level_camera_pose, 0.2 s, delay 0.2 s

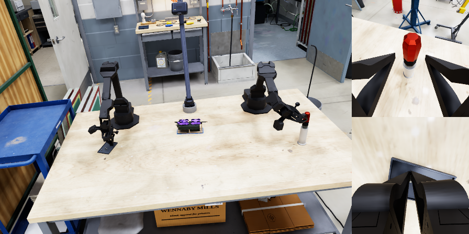R -487 988 1352, -1 100 0, 4 0 -100, 2. L 605 824 1245, 78 57 26, 32 -1 -95, 52. Camera 1003, -5 52 85, 100 9 0
R378747588499600500504500400002 L651706561578557526532499405052

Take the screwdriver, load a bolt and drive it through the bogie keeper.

R378747588499600500504500400000 L653707562578557527533499406052
